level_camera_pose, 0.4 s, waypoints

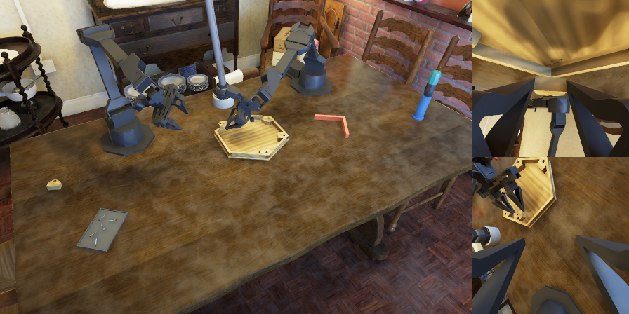R -186 665 955, 46 84 27, -19 39 -90, 66. L -35 794 1111, -69 72 9, -13 0 -99, 40. Camera 1619, 0 66 75, 100 0 0
R454666489546584527481539410066 L491699528431572509487500401040

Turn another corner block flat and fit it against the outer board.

R453666489 L490703528430571507490500401030
